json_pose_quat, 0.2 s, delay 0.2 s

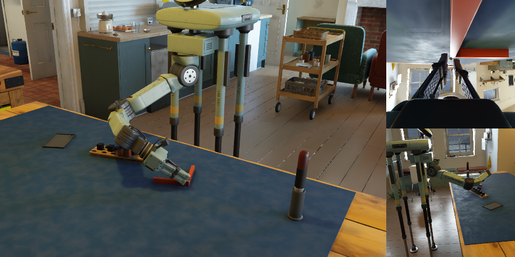R 717 325 41, -33 78 -54, -92 -39 0, 13. Base. Camera 1727 980 707, -79 -49 -37, -53 85 2
{"arm": {"position": [0.717, 0.325, 0.041], "rotation": [0.266, -0.732, 0.483, 0.400], "gripper": 0.013}, "base": [0.000, 0.000, 0.000]}

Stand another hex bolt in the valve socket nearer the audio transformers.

{"arm": {"position": [0.716, 0.325, 0.039], "rotation": [0.293, -0.710, 0.468, 0.438]}}
